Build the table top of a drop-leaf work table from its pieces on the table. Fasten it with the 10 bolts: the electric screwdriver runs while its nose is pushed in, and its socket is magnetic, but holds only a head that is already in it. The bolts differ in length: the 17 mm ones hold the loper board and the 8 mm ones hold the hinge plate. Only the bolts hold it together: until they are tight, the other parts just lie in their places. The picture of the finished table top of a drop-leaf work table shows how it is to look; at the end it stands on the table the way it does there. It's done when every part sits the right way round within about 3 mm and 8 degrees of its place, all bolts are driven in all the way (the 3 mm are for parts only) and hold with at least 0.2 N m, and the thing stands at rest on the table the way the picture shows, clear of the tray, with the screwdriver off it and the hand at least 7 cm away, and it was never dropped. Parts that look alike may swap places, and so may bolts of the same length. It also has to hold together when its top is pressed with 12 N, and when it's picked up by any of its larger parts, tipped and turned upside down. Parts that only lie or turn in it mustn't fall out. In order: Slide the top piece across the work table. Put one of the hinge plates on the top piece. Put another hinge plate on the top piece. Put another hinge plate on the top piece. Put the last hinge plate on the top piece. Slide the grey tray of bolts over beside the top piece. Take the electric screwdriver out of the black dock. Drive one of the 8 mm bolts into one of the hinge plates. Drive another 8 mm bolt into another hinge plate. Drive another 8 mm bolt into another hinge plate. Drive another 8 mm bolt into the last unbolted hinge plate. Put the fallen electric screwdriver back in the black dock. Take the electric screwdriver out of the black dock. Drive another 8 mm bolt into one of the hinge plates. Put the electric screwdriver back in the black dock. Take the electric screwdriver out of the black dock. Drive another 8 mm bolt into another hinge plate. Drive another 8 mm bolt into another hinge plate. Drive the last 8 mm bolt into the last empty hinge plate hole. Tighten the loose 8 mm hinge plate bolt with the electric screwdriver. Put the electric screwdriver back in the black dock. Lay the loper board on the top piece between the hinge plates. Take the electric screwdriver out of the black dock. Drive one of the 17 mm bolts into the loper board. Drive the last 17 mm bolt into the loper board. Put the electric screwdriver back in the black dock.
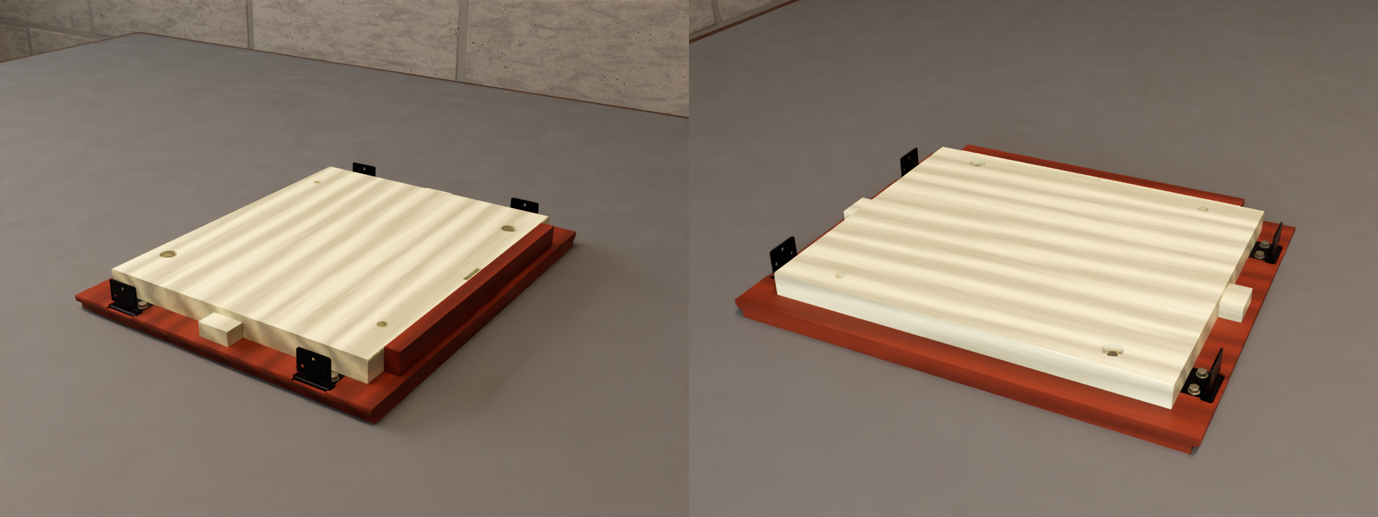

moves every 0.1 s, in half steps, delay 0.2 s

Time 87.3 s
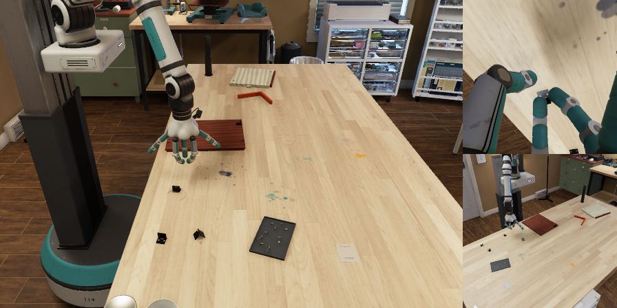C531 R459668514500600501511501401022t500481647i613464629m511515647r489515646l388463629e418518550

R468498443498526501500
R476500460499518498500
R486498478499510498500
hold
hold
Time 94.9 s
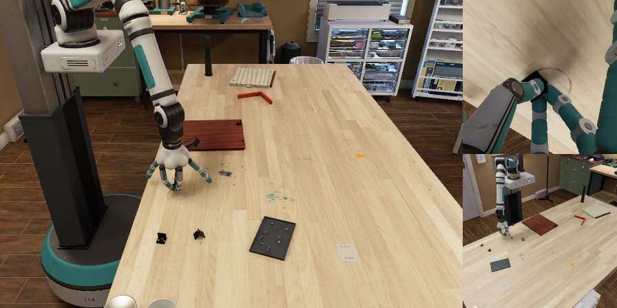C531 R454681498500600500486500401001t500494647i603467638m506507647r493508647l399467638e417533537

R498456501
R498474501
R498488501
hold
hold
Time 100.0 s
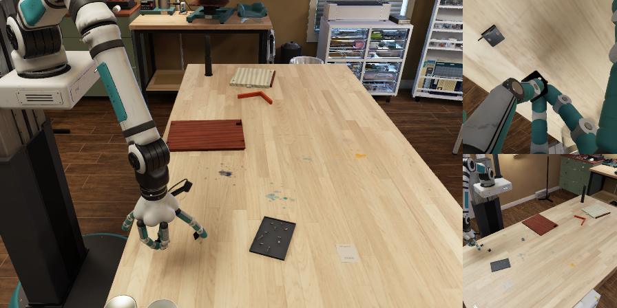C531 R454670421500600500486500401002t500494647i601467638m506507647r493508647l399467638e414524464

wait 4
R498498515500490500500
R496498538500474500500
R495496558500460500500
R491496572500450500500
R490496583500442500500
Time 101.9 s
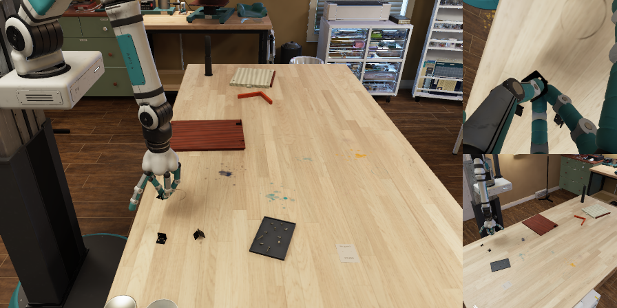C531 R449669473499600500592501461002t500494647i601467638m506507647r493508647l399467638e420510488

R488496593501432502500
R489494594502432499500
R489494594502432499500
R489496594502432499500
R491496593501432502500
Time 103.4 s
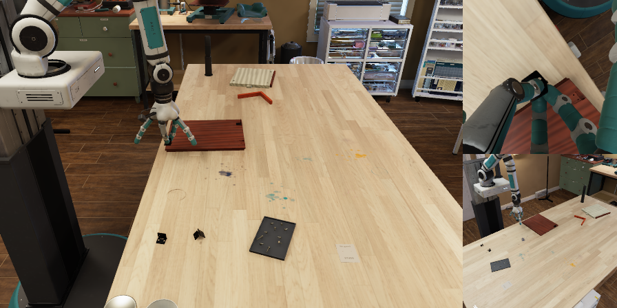C531 R441667551500600499500501600001t500494647i601467638m506507647r493508647l399467638e420505543

R491496593503432500500
R491494593502432499500
R490494591502432499500
R490496591501432502500
R490496591501432502500
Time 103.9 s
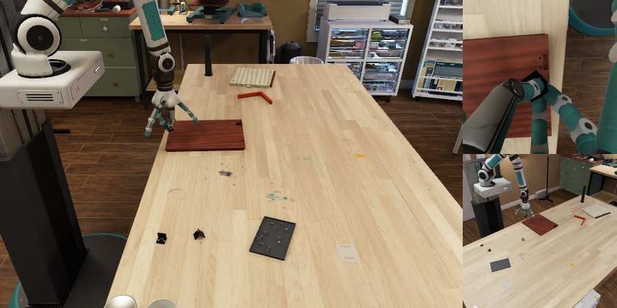C531 R439667577500600499440501580001t500494647i601467638m506507647r493508647l399467638e414507558

R490496591503430500500
R490498589502434499500
R489498581500440500500
R491500566501452502500
R494504548503464500500
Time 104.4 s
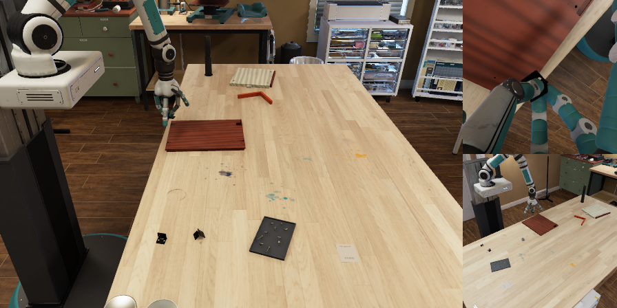C531 R437666600500600499405500532001t500494647i601467638m506507647r493508647l399467638e407511571

R495510528502478499500
R496512511502490499500
R500508500
R500502497
hold
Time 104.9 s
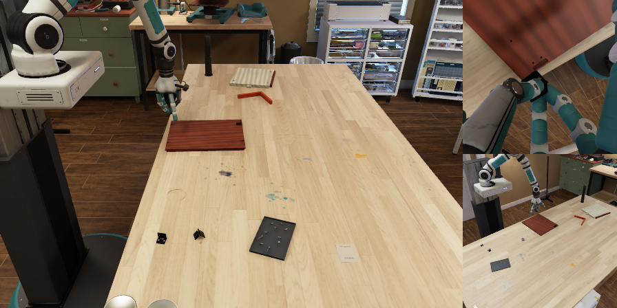C531 R435668614500600499400500497001t500494647i601467638m506507647r493508647l399467638e405515577

hold
hold
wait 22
R499506496497502503500
R500520494493504504500
R502534496490506506500
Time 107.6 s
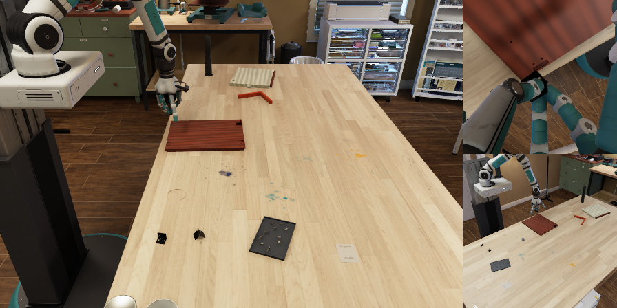C531 R435669614500600500400500497001t500494647i601467638m506507647r493508647l399467638e406516577

R500540494487506509500
R500536494490506506500
R499524496
R497514497
R499510498500500500500
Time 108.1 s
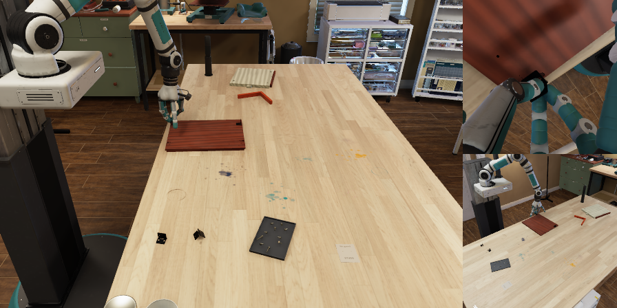C531 R436678613494599490400494503001t500494647i601467638m506507647r493508647l399467638e410525581

R500510500
R498506501
R497502500
R499500498
hold
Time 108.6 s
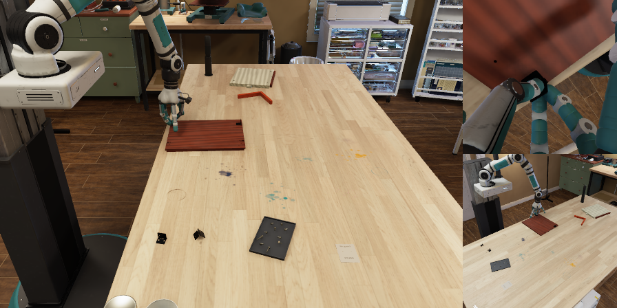C531 R436681613493599490400494503001t500494647i601467638m506507647r493508647l399467638e411528582

R501498502
hold
R500498503
R503496503
R504496505
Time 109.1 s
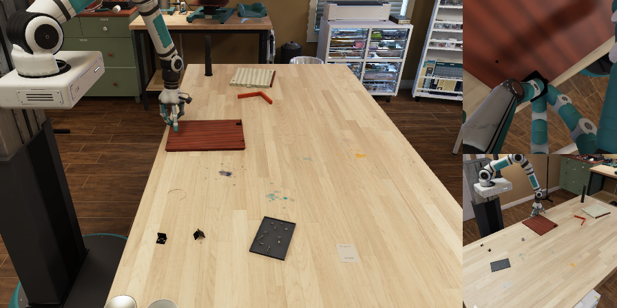C531 R436682613493599490400494503001t500494647i601467638m506507647r493508647l399467638e411529583

R504498505
hold
R503500503503500497500t500502499
R500502500506500492500
R499502496509500489500
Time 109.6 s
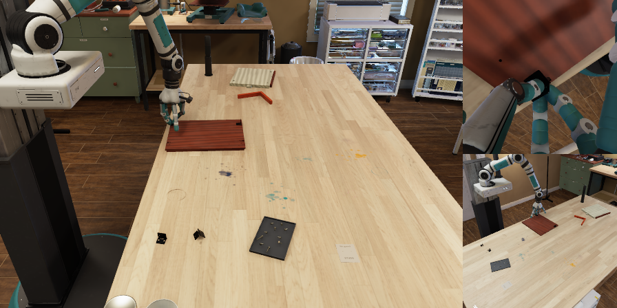C531 R436681614493599490400494503002t500494646i601467638m507508648r494509647l399467638e411529583

R499502496511500488500
R497500497508500491500t500501499
R499500498
hold
R502500499502500499500
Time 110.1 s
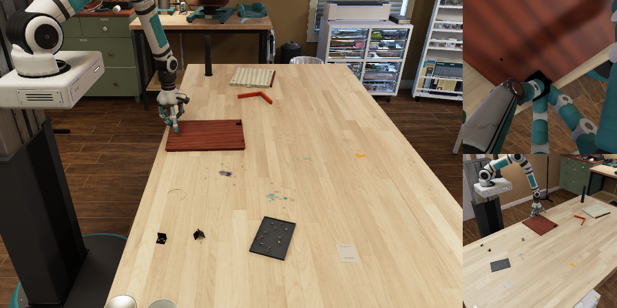C531 R436682614501600497400501503002t500494646i601467638m507508648r494509647l399467638e409527582

hold
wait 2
Rm497496498r501497499
Rt500501500m499499500r500499500
Rt500499500m500501500r500501500
Rm501501500r499501500
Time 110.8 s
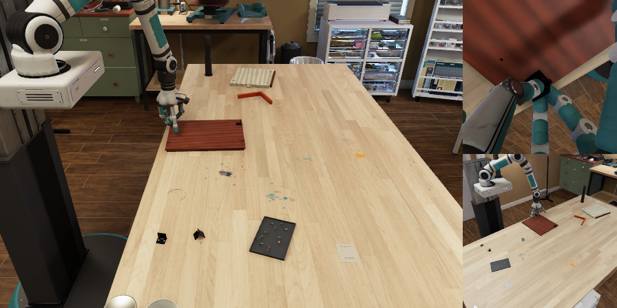C531 R436682614502600497400502503002t500494646i601467638m506508647r494509647l399467638e409526582

Rt500498500
R499500498t500498500m501501500r499501500
Rt500496500m503503500r497503500
Rt500492500i505499497m505506499r495505499l495499497
Ri508498494r494506499l493498495
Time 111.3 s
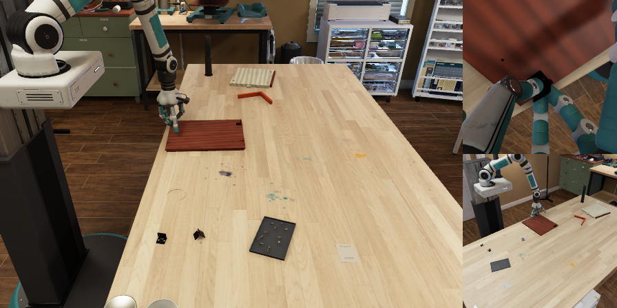C531 R436682614502600497400502503005t500492646i601467638m507509648r494511647l399467638e409526582

Ri508497494l492498494
R499494498i506498495m499500500r499500500l493498495
R499486498i504498496r502498501
R499474498t500501499m499499499r501500500l498499498
R496462498500498500500t500498500i502499498m500499500r501500500l499499499
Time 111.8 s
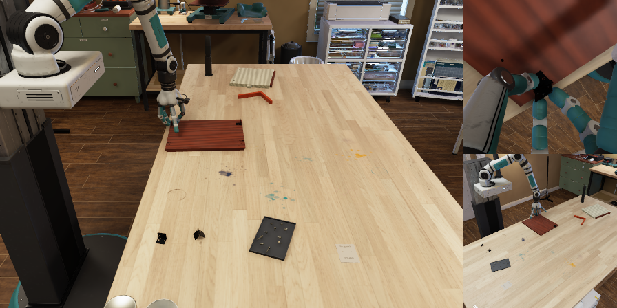C531 R436682614502600497400502503020t500485646i610464632m511515647r488516646l390464632e409526582

R494454500501496502500t500497501m501501500
R491450502503494503500t500497501
R490450501503492503500r499500500l499500499
R490460498503494503500t500499500m501501500
R494474500
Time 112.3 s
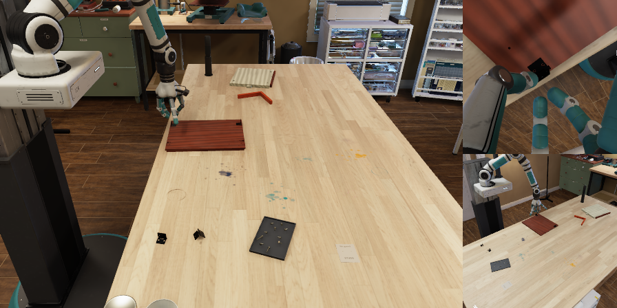C531 R436672614501600498400501500020t500482647i613463629m510514646r490515646l388463630e406518579

R497488500
R497494500
R499498498500498500500
R497498497
R499498498500500500500
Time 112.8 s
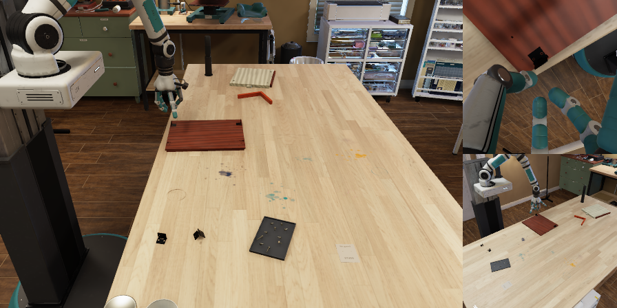C531 R434666615500600500400500498022t500481647i613463629m511515646r489515646l388463629e404514576

hold
hold
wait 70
R498498494500502500500
R500498476500506500500
R502498453500512500500
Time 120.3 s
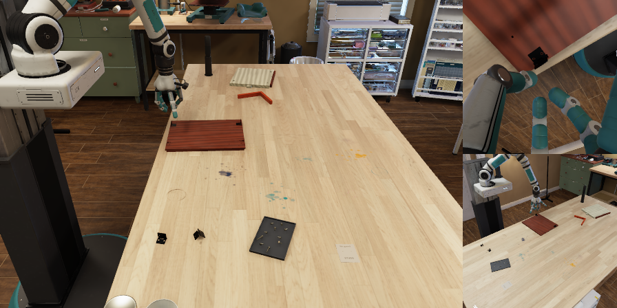C531 R434666615500600499400500497022t500481647i613463629m511515646r489515646l388463629e404514576

R506498434500520500500
R507498420500526500500
R508498408500528500500
R505498400500530500500
R506498397499530498500
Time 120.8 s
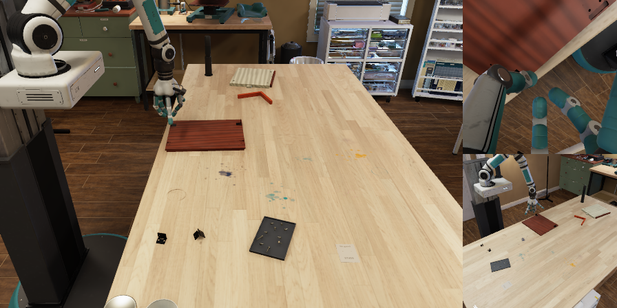C531 R436666599499600500401499514022t500481647i613463629m511515646r489515646l387463629e407511570

R506500397499530498500
R508500397500530500500
R508500397500530500500
R507500398499532498500
R507500398499532498500
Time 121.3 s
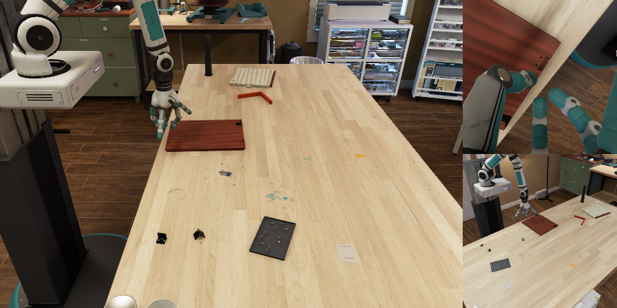C531 R438666571499600500409499542022t500481647i613463629m511515646r489515646l387463629e414506557

R508500400500530500500
R508500400498530501500
R507498398497530500500
R507498396499530498500
R506498397499532498500
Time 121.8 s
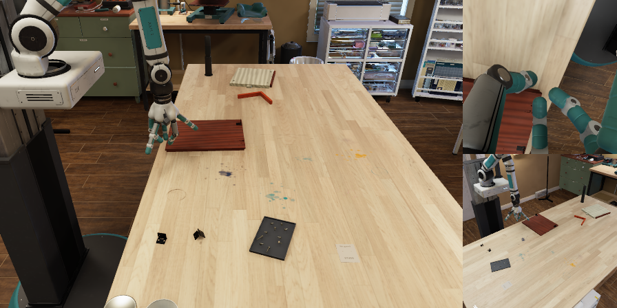C531 R441667544499600500425499567022t500481647i613463629m511515646r489515646l387463629e421505539

R507498398500532500500
R508498400500530500500
R508498397497530500500
R508500397497530500500
R508500397500530500500
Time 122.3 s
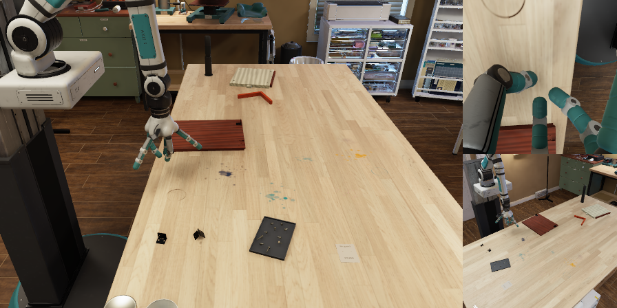C531 R443667519499600501446499584022t500481647i613463629m511515646r489515646l387463629e423504519

R508500397500530500500
R508500397497530500500
R508498397497532500500
R510498399499532498500
R507500398500530500500
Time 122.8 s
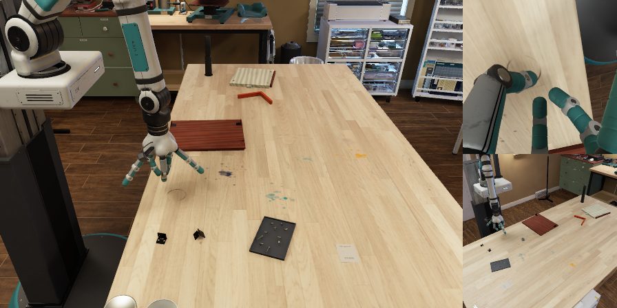C531 R446667489499600501475499597022t500481647i613463629m511515646r489515646l387463629e421506499

R507500398498530501500
R508500400498530501500
R508500406497530500500
R507498417497526500500
R505498429500522500500
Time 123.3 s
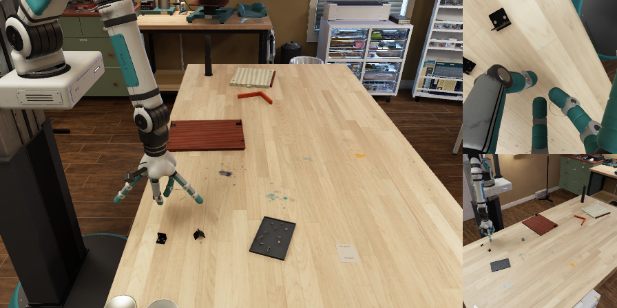C531 R448667461499600501504499600022t500481647i613463629m511515646r489515646l387463629e417510483

R504498444500518500500
R503498458497512500500
R502500477497506500500
R499498493
hold
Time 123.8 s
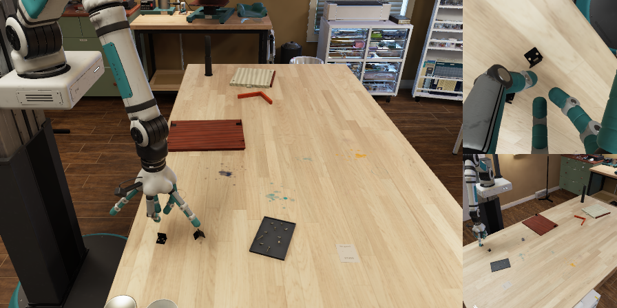C531 R450667445500600500521500598022t500481647i613463629m511515646r489515646l387463629e415514475

hold
hold
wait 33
R498504501
R499520498
R499538496
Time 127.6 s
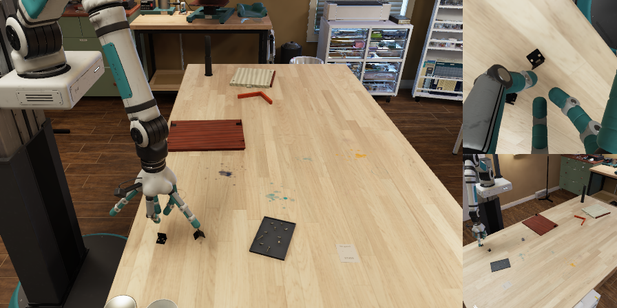C531 R450667444500600500521500598022t500481647i613463629m511515646r489515646l387463629e415514474

R499554496502500499500
R499556496
R497544497
R497528500
R498520501
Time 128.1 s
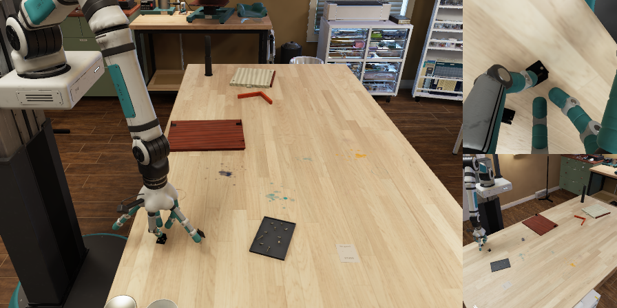C531 R450680443500600501521499598022t500481647i613463629m511515646r489515646l387463629e419523470

R498514501
R498506501
hold
Rt500501500
Rt500504500m498497500r502497500
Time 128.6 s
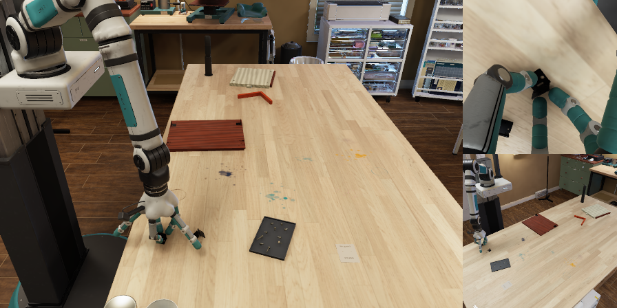C531 R450684443500600501521499598022t500481647i613463629m511515646r489515646l387463629e420527468

Rt500505500m497497500r503497500
Rt500505500m497496500r503496500
Rt500505500m497496500r503496500
Rt500505500m497496500r503496500
Rt500505500m497496500r503496500
Rt500505500m497496500r503496500
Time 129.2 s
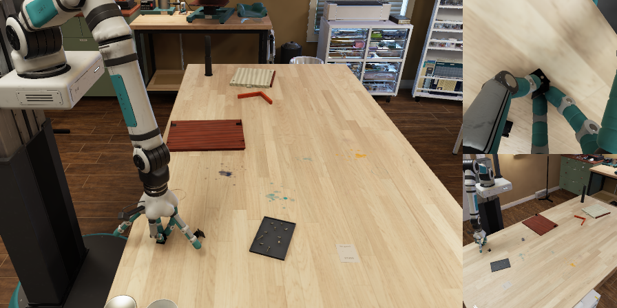C531 R450684443500600501521499598010t500488647i613463629m508511647r492511647l387463629e420527468

Rt500505500m496495500r504495500
Rm495494502r505494502
Rt500503498i499500501m496496499r504495500
Rt500504497i496502504m496496495r504496495l504501503
Ri494502505l505502505
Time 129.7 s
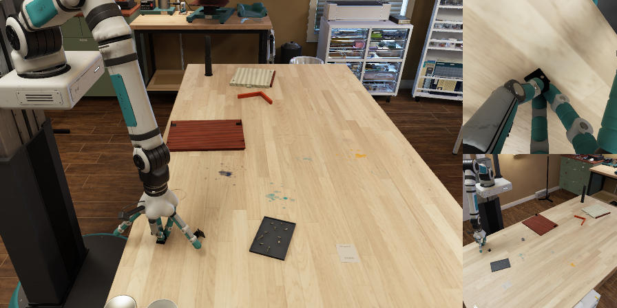C531 R450684443500600501521499598002t500493648i613463629m507508651r493508651l387463629e420527468

Ri494502505l506502505
Rt500503498i494502505r503497496l506502505
Ri495502504l503501502
Rl503501502
Ri497501502l503501502
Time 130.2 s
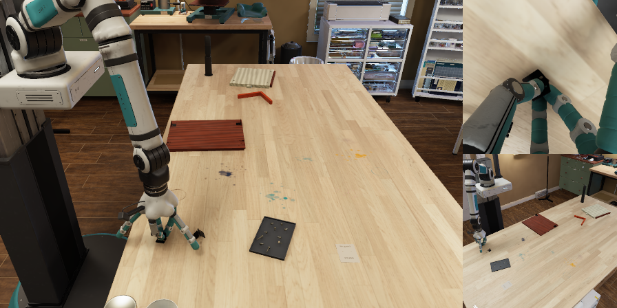C531 R450684443500600501521499598001t500494646i605466635m506508648r493508648l395466636e420527468

Rm497497497
hold
hold
R498494501
R498484501
R497468503
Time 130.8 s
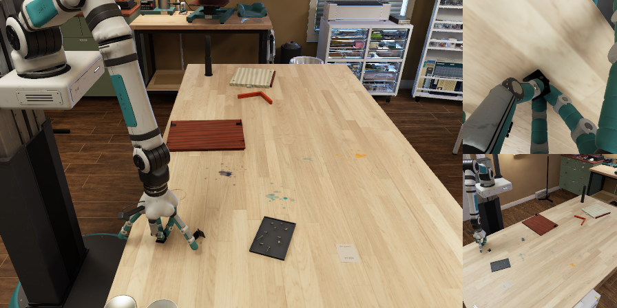C531 R450684443500600501521499598001t500494646i602467638m506508647r493508647l398467638e420527468

R498448501
R498440501
R498452501
R498470501
R497486500
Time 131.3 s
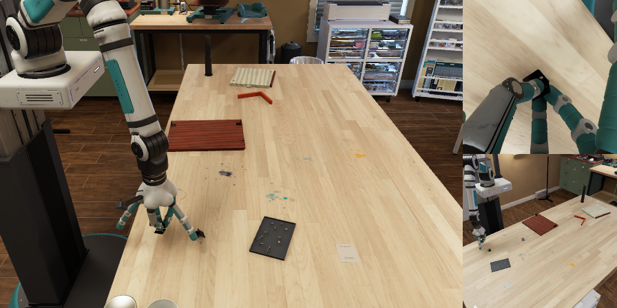C531 R450674443500600500521500598001t500494646i602467638m506508647r493508647l398467638e417519471

R497494500
hold
R498498501
hold
hold
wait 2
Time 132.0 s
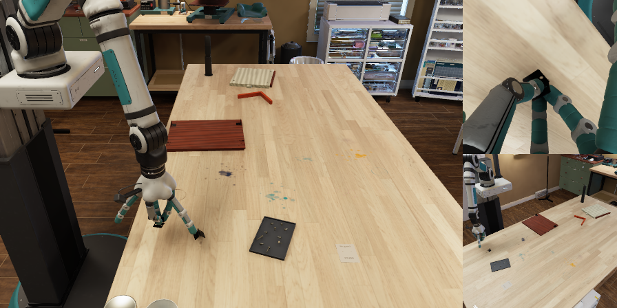C531 R450670443500600501521499598001t500494646i602467638m506508647r493508647l398467638e416516473

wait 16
R497496500
R487488501
R476478503
R460464503
R448452501
R446450502
R452456502
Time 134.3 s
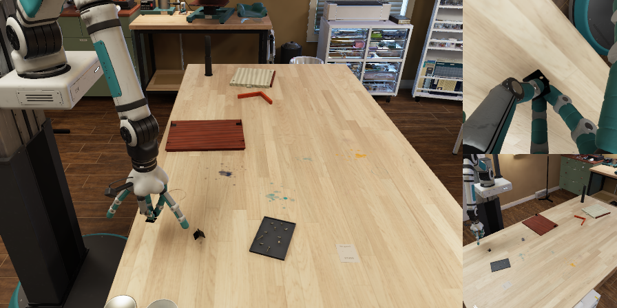C531 R445666444500600501521499598001t500494646i602467638m506508647r493508647l398467638e412512473

R463466503
R474476501
R487488501
R496496501
hold
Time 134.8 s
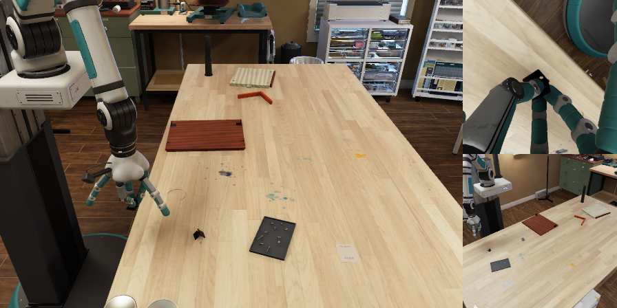C531 R434656444500600500521500598001t500494646i602467638m506508647r493508647l398467638e402502477

R498498501
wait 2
B500493500
B499481500
B498467499
B498456499
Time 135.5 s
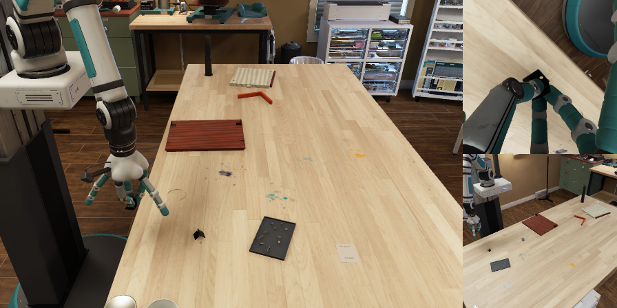C531 R434655443500600500521500598001t500494646i602467638m506508647r493508647l398467638e402502476

B498449499
B498447499
B498449499
B498455499
B498465500
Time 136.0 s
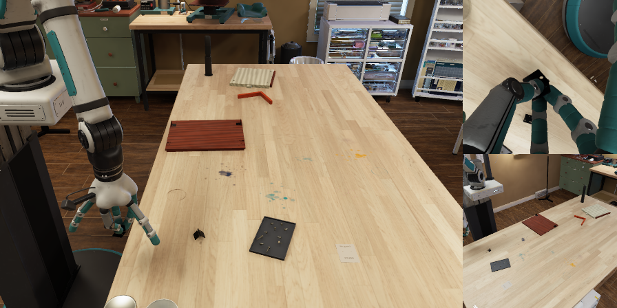C531 R432655416500600501522499598001t500494646i602467638m506508647r493508647l398467638e400502452

B499478500
B499491500
hold
hold
hold
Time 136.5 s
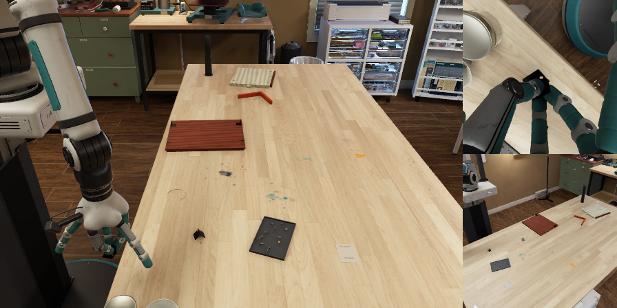C531 R430655403500600501522499598001t500494646i602467638m506508647r493508647l398467638e399502436

hold
hold
hold
hold
hold
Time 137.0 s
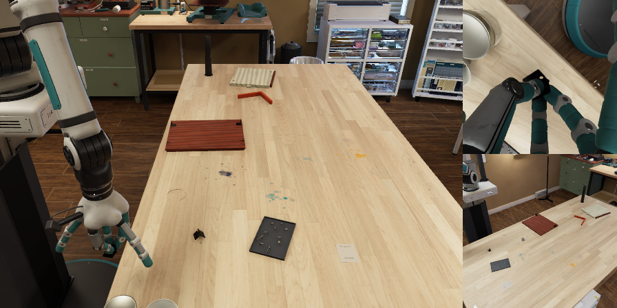C531 R430655403500600501522499598001t500494646i602467638m506508647r493508647l398467638e399502436

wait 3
R499498511500498500500
R501500531500490500500
R501502552500484500500
R501504571500478500500
R500504585500474500500
R502504594499472498500
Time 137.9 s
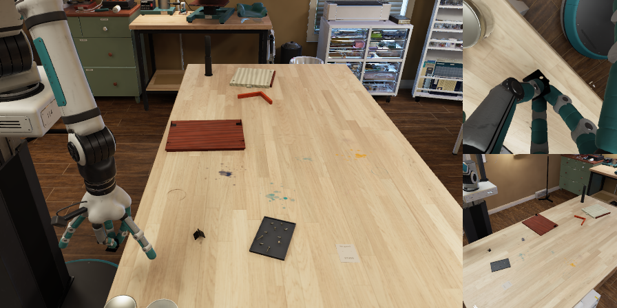C531 R431656409500600501515499599001t500494646i602467638m506508647r493508647l398467638e400501439

R503504601502470499500
R502504602502470499500
R502504599502470499500
R502504599500468500500
R502506599500468500500
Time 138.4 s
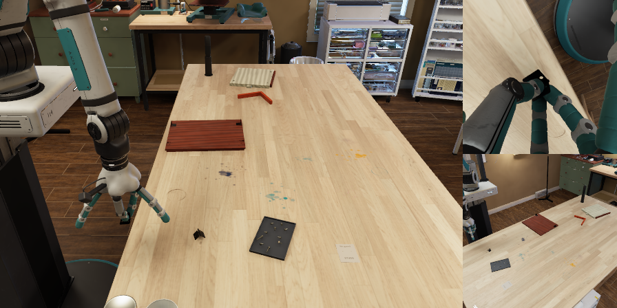C531 R432657435500600500488500599001t500494646i602467638m506508647r493508647l398467638e405498451

R502506599502470499500
R500506601502470499500
R500504601502470499500
R503504601503470500500
R505504600503470500500
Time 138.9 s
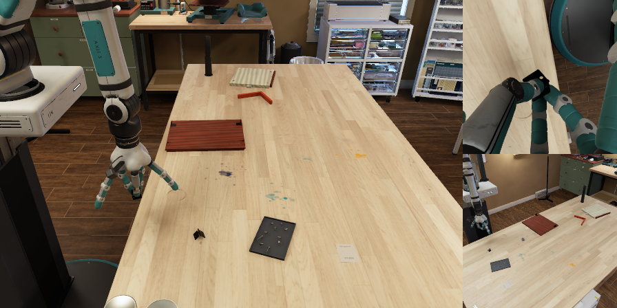C531 R432659459500600500463500593001t500494646i602467638m506508647r493508647l398467638e410497467

R505504600500470500500
R505504600500470500500
R503504601503468500500
R502504599503468500500
R503504598502470499500
